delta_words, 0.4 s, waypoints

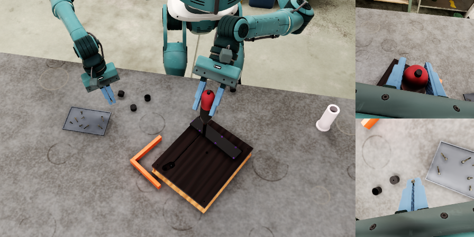R -220 994 712, 25 93 -26, -91 13 -39, 2. L 70 751 513, -33 59 -74, -91 0 41, 34. Base. Camera 1830, 0 84 54, 100 0 0

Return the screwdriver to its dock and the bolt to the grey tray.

R left 78 down 25 near 12 tipaway 16 cw 10 tipleft 13 close 2 L right 0 tipaway 0 close 23 B499500500
